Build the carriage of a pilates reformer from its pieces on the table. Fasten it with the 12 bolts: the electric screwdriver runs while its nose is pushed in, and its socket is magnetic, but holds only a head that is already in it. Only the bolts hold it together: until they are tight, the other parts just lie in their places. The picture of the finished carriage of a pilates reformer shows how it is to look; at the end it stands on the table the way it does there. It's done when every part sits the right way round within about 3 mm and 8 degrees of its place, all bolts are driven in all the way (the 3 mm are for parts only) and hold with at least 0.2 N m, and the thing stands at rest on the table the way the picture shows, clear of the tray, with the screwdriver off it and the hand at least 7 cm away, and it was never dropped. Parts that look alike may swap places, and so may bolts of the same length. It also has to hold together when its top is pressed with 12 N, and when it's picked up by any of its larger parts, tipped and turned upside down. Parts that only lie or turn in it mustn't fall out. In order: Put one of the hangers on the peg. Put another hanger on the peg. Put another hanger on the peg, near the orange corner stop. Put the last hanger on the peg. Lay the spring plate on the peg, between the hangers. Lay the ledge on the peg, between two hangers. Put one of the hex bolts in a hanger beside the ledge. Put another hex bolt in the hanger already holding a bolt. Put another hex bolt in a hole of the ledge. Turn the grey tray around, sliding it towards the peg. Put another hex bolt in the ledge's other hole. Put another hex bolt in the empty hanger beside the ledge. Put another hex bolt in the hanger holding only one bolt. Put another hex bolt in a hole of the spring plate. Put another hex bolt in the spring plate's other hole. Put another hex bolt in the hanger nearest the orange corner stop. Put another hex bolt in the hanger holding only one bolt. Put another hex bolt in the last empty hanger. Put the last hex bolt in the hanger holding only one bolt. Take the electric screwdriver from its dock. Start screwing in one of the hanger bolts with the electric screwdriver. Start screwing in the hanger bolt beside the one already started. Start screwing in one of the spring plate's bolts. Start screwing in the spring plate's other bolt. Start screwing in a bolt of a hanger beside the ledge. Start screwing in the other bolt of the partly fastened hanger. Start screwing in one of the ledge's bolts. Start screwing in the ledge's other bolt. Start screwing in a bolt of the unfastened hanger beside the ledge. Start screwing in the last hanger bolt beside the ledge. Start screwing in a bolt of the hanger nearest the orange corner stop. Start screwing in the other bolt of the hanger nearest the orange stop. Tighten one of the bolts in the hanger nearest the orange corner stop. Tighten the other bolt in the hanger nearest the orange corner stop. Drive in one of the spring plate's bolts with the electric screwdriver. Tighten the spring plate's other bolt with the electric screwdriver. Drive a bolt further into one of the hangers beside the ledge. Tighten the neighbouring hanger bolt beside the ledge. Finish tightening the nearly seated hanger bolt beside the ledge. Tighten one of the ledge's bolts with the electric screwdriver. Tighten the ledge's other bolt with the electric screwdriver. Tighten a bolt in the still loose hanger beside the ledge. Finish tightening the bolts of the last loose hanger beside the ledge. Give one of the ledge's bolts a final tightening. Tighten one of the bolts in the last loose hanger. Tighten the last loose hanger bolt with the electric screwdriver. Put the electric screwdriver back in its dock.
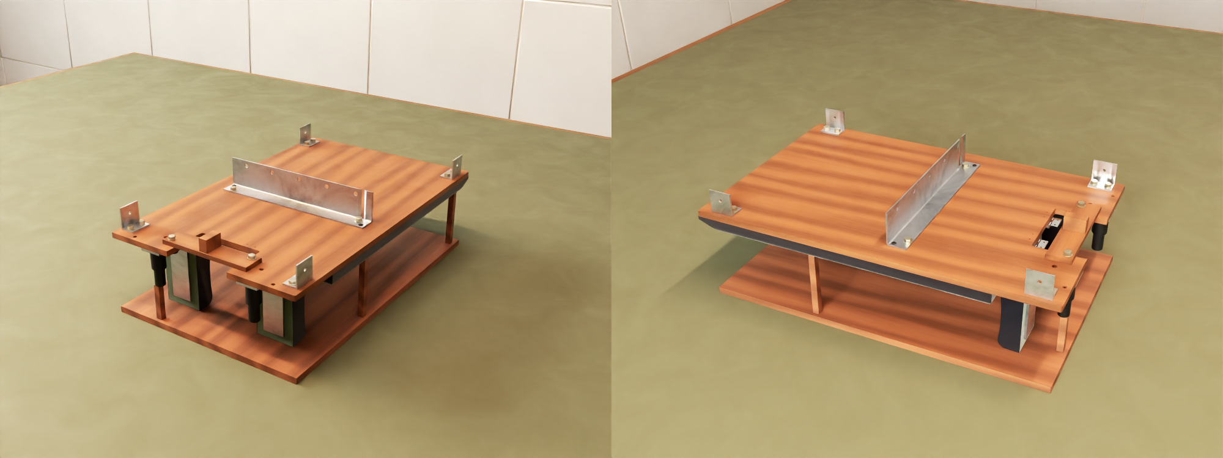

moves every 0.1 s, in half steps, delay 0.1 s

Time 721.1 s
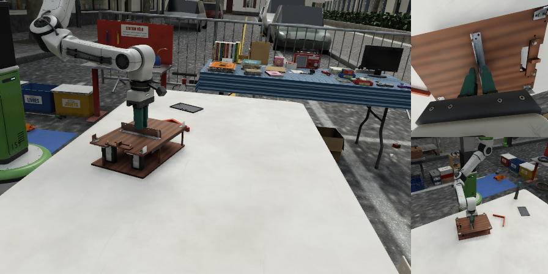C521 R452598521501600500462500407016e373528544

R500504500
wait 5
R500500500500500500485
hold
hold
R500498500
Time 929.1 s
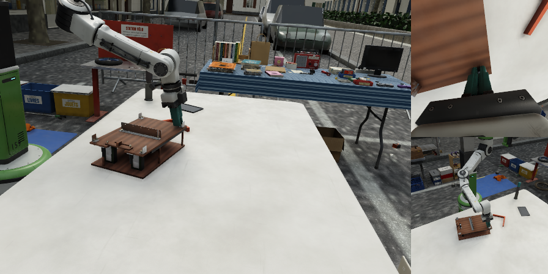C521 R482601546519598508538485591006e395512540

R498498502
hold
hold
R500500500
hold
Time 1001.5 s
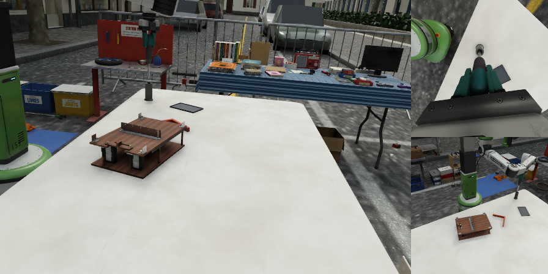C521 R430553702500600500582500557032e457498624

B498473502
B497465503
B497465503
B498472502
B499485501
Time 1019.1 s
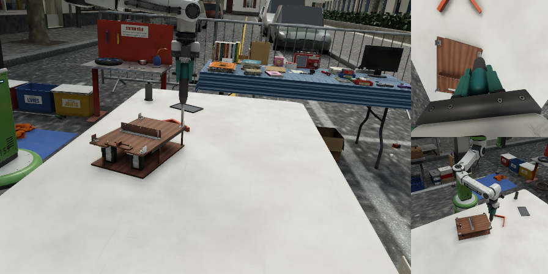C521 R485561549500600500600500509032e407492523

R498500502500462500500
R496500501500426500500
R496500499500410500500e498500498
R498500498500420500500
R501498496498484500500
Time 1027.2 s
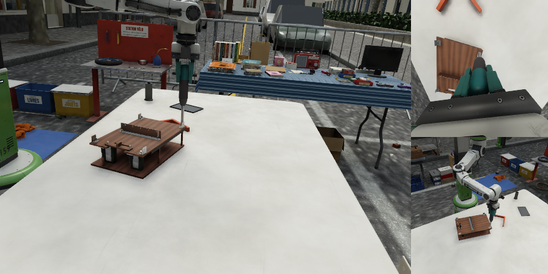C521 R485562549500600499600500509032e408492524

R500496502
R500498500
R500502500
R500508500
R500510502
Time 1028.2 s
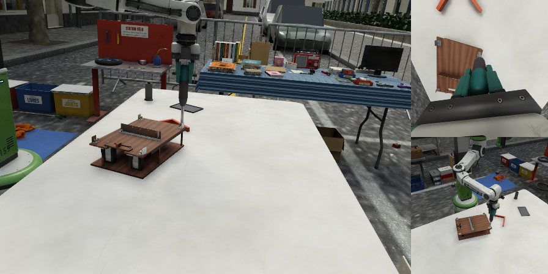C521 R485562549500600499600500509032e408492524

R500494500
hold
R498500500
R500508500
R500512500
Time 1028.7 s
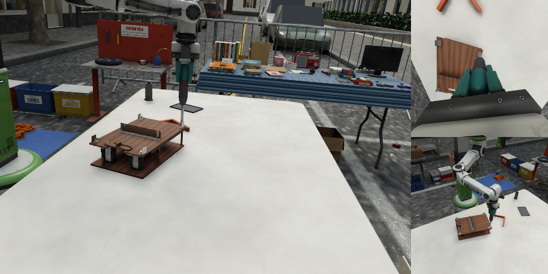C521 R485562549500600499600500509032e407492524

hold
hold
hold
R500502500
R500496500
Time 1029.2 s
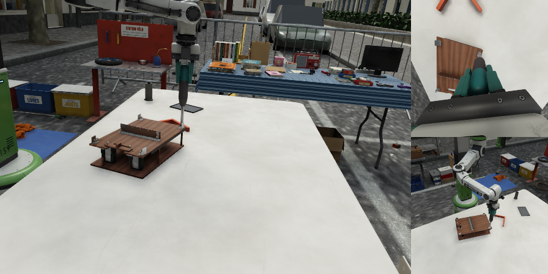C521 R485563549500600499600500509032e408492524

R500492502
hold
hold
hold
R500498500
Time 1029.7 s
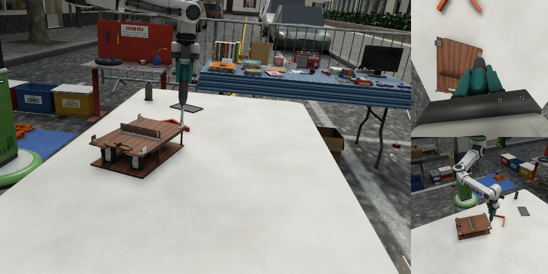C521 R485562549500600499600500509032e407492524

hold
hold
hold
hold
hold
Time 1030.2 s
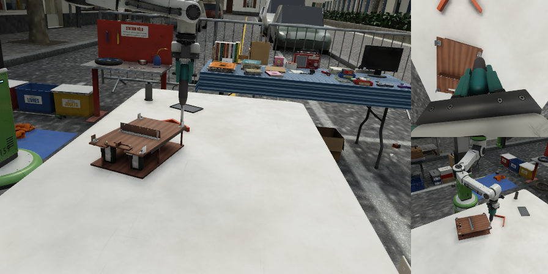C521 R485562549500600499600500509032e407492524

hold
hold
hold
hold
hold
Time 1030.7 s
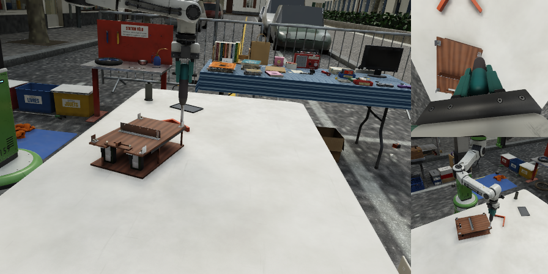C521 R485562549500600499600500509032e407492524

hold
hold
hold
hold
hold
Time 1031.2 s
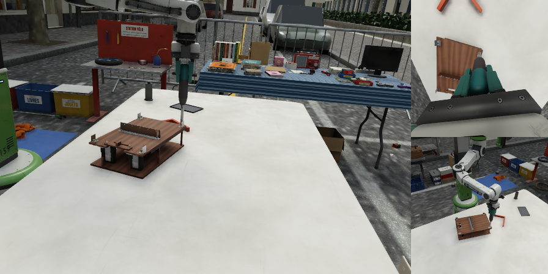C521 R485562549500600499600500509032e407492524

hold
hold
hold
hold
hold
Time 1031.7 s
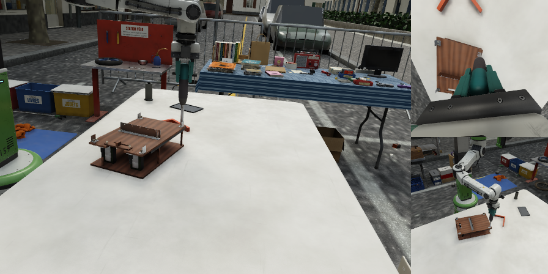C521 R485562549500600499600500509032e407492524

hold
hold
hold
hold
R500496500
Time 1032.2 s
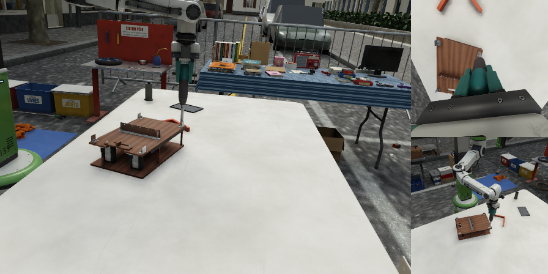C521 R485562549500600499600500509032e407492524

R498488502
R498478502
R498470502
R499474496e494496497
R498480489
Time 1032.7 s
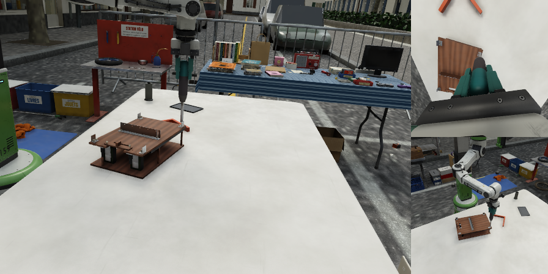C521 R485558549500600500600500509032e407490523

R497488481
R498494477
R499496480
R500498488
hold
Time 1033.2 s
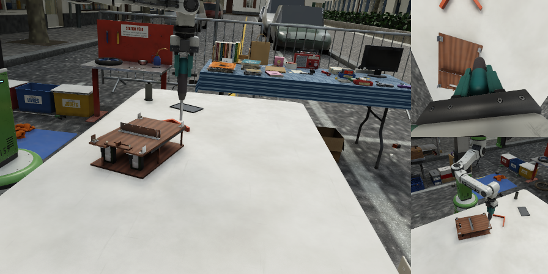C521 R484556545500600500600500509032e405490522

hold
hold
R500496500
hold
hold
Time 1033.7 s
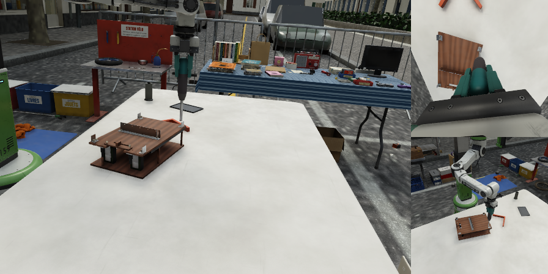C521 R484556544500600500600500509032e405490522

hold
hold
hold
hold
hold
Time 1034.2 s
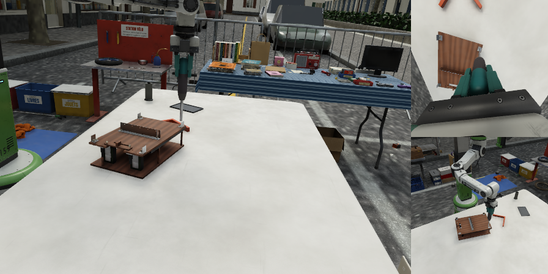C521 R484556544500600500600500509032e405490522

hold
hold
hold
hold
hold
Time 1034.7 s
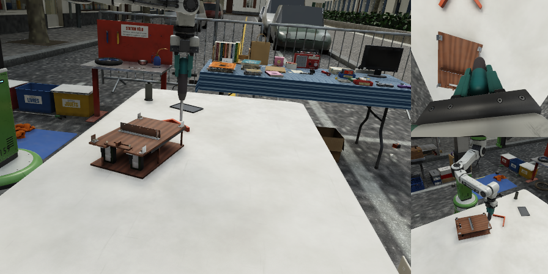C521 R484556544500600500600500509032e405490522

hold
hold
hold
hold
hold
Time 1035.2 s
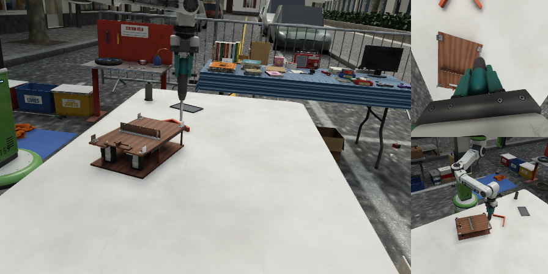C521 R484556544500600500600500509032e405490522

hold
hold
hold
hold
hold
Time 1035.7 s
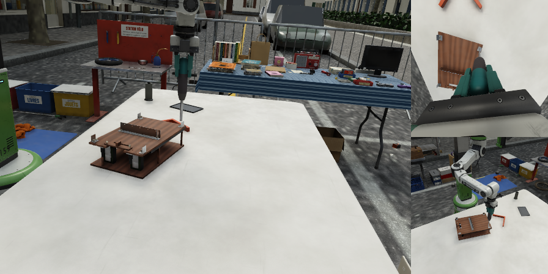C521 R484556544500600500600500509032e405490522

hold
hold
hold
hold
hold
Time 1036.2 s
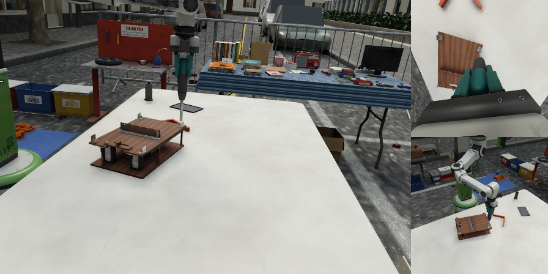C521 R484556544500600500600500509032e405490522

hold
hold
hold
hold
hold
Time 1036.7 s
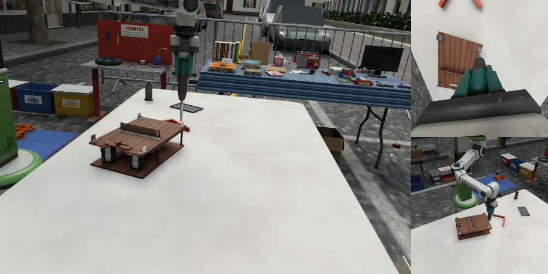C521 R484556544500600500600500509032e405490522

hold
hold
hold
hold
hold
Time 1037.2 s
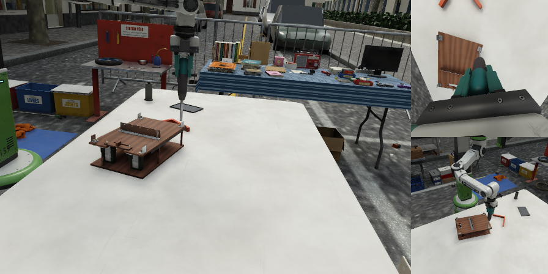C521 R484556544500600500600500509032e405490522

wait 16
R491498505499500496500
R475500516496500487500
R464504520495500481500
R464510518494500479500
R474518512495500483500
